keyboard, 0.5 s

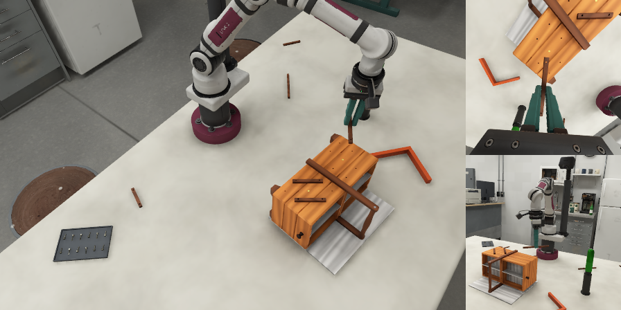R 268 697 664, -3 100 7, -99 -4 16, 9. Camera 921, -5 78 63, 100 6 0

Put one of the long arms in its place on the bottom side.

> a18 f37 s63 k3 q6 l1 x4
